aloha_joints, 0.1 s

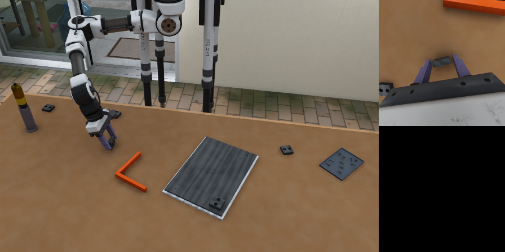R joints 79 87 -104 106 -79 69 -67, 670 -142 785, 0 32 -95, 100 0 0, 52. Torso joints 624. Base. Camera 1562 315 1671, -75 -13 -64, -18 98 1
[1.378, 1.523, -1.813, 1.845, -1.381, 1.206, -1.174, 0.47, 0.624, 0.000, 0.000, 0.000]

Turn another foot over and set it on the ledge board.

[1.283, 1.660, -1.862, 1.941, -1.530, 1.217, -0.943, 0.47, 0.612, 0.000, 0.000, 0.000]
